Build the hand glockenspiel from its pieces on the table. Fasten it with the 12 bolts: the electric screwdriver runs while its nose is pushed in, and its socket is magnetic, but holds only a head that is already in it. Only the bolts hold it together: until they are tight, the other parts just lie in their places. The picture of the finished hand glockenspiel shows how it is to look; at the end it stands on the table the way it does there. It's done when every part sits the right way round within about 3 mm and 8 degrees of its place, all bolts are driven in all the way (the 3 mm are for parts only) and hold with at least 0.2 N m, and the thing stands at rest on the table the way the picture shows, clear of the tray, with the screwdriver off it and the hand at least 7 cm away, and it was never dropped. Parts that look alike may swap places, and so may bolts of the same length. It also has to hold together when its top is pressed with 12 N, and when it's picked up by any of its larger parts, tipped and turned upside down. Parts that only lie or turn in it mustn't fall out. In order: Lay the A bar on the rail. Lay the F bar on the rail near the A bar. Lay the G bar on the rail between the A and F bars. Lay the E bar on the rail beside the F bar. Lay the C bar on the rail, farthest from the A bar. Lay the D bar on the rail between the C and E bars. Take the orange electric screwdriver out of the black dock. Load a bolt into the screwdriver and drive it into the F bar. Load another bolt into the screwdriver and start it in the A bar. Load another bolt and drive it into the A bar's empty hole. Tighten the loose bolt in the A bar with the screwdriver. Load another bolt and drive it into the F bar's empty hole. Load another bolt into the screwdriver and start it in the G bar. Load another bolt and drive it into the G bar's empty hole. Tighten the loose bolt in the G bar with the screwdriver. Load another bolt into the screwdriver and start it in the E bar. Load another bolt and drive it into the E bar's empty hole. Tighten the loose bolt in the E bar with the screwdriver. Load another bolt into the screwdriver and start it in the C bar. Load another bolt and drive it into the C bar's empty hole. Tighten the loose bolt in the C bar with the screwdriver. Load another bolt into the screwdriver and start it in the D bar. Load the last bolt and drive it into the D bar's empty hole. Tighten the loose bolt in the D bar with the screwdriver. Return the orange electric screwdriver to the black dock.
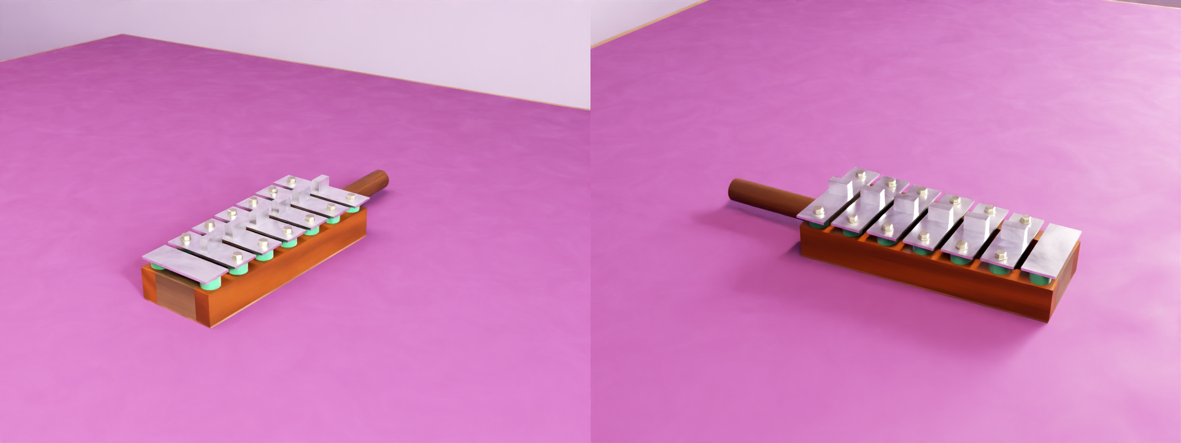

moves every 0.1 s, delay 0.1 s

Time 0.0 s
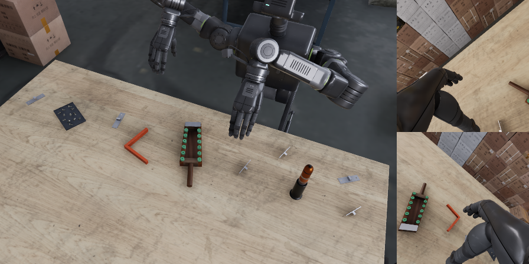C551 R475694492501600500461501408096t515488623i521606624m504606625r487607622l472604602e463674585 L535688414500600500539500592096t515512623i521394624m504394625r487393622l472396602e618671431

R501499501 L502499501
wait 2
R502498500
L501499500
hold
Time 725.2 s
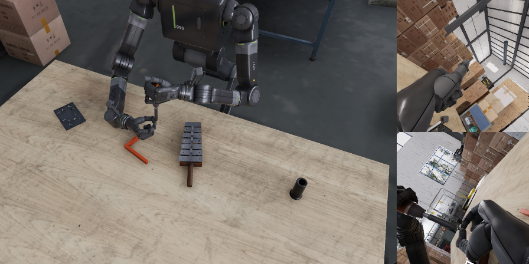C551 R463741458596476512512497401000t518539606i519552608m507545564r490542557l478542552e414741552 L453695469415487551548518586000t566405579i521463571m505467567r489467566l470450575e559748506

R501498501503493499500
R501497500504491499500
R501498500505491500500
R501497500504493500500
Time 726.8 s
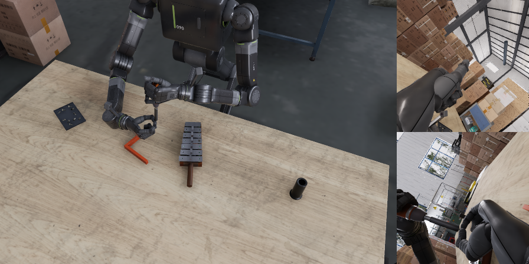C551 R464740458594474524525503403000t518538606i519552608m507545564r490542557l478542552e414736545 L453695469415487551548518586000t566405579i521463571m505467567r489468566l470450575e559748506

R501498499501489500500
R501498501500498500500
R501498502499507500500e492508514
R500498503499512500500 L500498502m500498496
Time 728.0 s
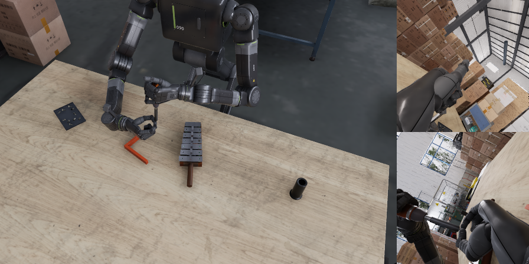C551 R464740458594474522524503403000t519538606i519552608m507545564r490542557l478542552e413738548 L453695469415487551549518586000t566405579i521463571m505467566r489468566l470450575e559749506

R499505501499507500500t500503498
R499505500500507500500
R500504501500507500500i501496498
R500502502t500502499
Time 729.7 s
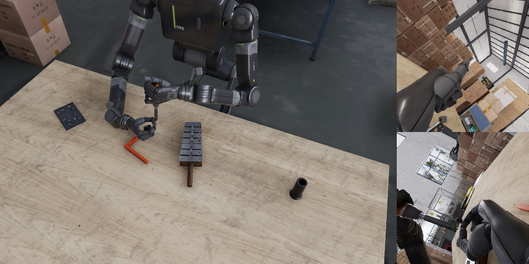C551 R463743458596474511512502401000t517540606i519550608m507545564r490542557l478542552e414742553 L453695469415487551548518586000t566405579i521463571m505467566r489468566l470450575e559749506

hold
hold
hold
hold
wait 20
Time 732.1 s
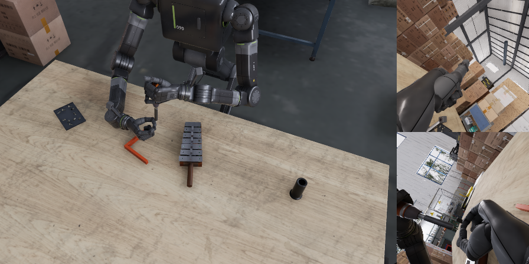C551 R463743458596474511512502401000t517540606i519550608m507545564r490542557l478542552e414742553 L453695469415487551548518586000t566405579i521463571m505467566r489468566l470450575e559749506

hold
hold
hold
hold
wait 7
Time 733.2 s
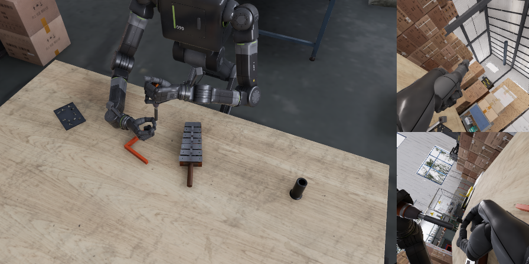C551 R463743458596474511512502401000t517540606i519550608m507545564r490542557l478542552e414742553 L453695469415487551548518586000t566405579i521463571m505467566r489468566l470450575e559749506

hold
hold
hold
hold
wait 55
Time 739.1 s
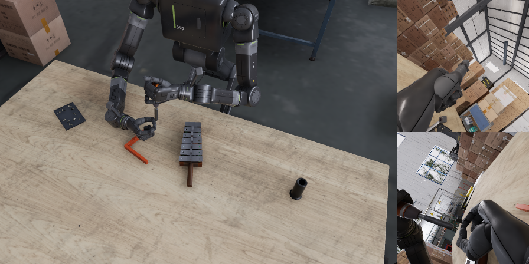C551 R463743458596474511512502401000t517540606i519550608m507545564r490542557l478542552e414742553 L453695469415487551548518586000t566405579i521463571m505467566r489468566l470450575e559749506

hold
hold
hold
hold
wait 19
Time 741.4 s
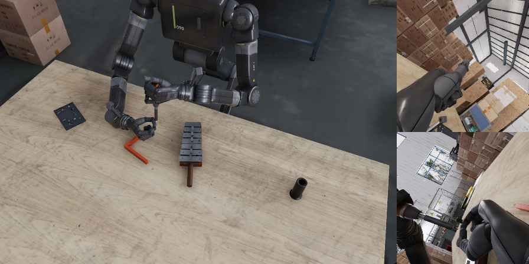C551 R463743458596474511512502401000t517540606i519550608m507545564r490542557l478542552e414742553 L453695469415487551548518586000t566405579i521463571m505467566r489468566l470450575e559749506

hold
hold
hold
hold
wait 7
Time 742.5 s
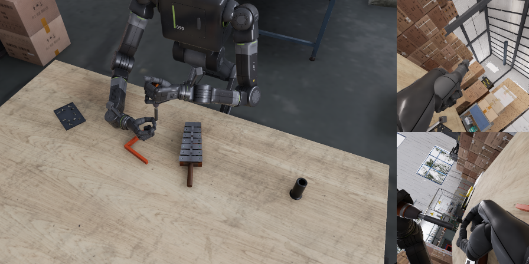C551 R463743458596474511512502401000t517540606i519550608m507545564r490542557l478542552e414742553 L453695469415487551548518586000t566405579i521463571m505467566r489468566l470450575e559749506

hold
hold
hold
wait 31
R499499500 L502498502
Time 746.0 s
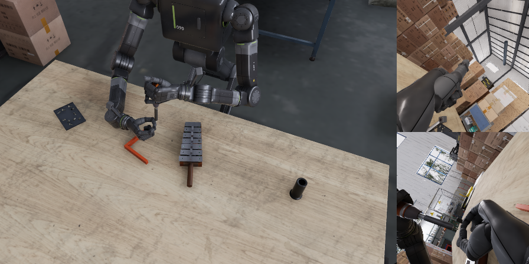C551 R463743458596474511512502401000t517540606i519550608m507545564r490542557l478542552e414742553 L453695469415487551548518586000t566405579i521463571m505467566r489468566l470450575e559749506

R497501500 L505498503
R494503500499500500500 L511497504500502499500
R493506500498500502500 L520497507500504498500
R495506499496498505500 L530499509500506498500
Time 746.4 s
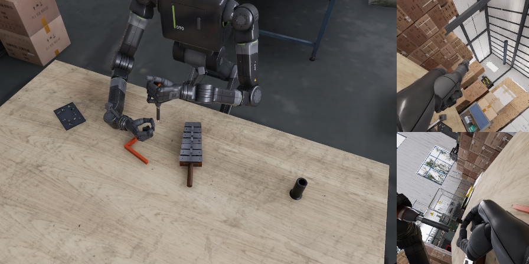C551 R461745457596475511512501401000t517540606i519550608m507545564r490542557l478542552e414741552 L458694471416487553551517585000t566405579i521463571m505467566r489468566l470450575e563748506

R500505497495496508500 L539505511500508497500
R506504497493494511500 L544512511501510497500
R510502498491492514500 L545518511501510497500
R513501498490492516500 L544523512501511497500r500499496
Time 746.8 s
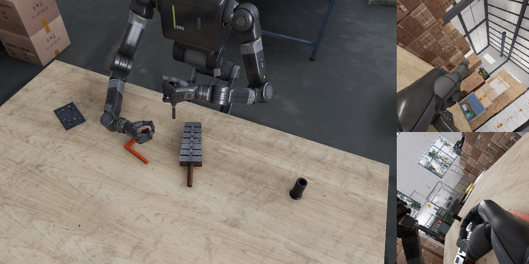C551 R463748456597493522522493403000t517540606i519550608m507545564r490542557l478542552e414737545 L477700475423490563562513577000t566405579i521463571m505467566r489468566l470450575e576747511

R515499496489492516500 L544527515500511497500
R515500496490492516500 L540529514500510497500
R515500497490491516500e499483481 L535529511500509498500
R515501497490491516500 L527527508500507498500
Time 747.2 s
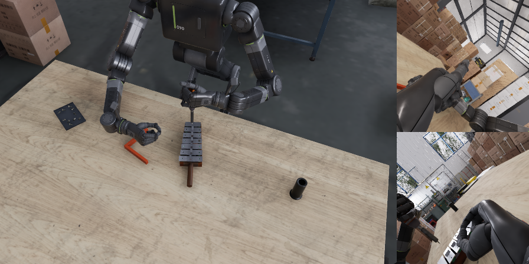C551 R469749455594516532534487407000t517540606i519550608m507545564r490542557l478542552e414731538 L492711480431491571571510570000t566405579i521463571m505467566r489468565l470450575e586746521

R515501497489492516500 L516522505500504499500
R515501498489492516500 L507516503
R516501499490492516500 L502509502
R517501499490492515500 L500504502499501499500
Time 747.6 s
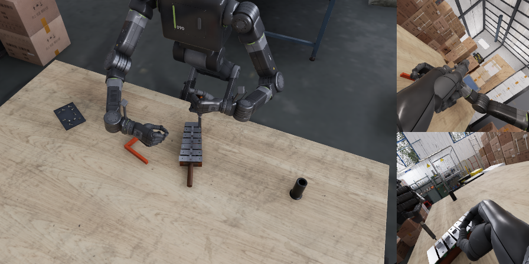C551 R475751454583541538548483414000t517540606i519550608m507545564r490542557l478542552e415726532 L496718481433491574573509568000t566405579i521463571m505467566r489468565l470450575e588746525

R517501498490492515500 L499501502
R516502499489492516500
R516502501489492516500
R516502503490492515500
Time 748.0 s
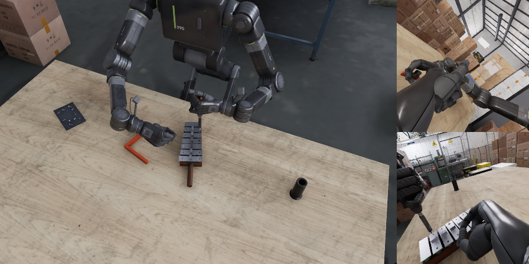C551 R482754454565565539563483424000t517540606i519550608m507545564r490542557l478542552e416722527 L496719481433492574574509567000t566405579i521463571m505467566r489468565l470450575e588746525

R517502502490492515500
R517502502490492516500e502486489
R517502502489492516500
R517502502490492515500
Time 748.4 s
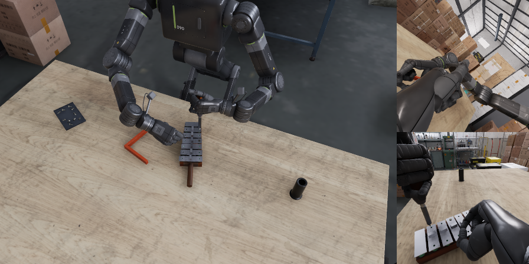C551 R488756454547581536573488433000t517540606i519550608m507545564r490542557l478542552e417717523 L496719481433492574574509567000t566405579i521463571m505467566r489468565l470450575e588746525

R518502502490492515500
R518503502490492515500
R518504503490492515500
R515506503491494512500
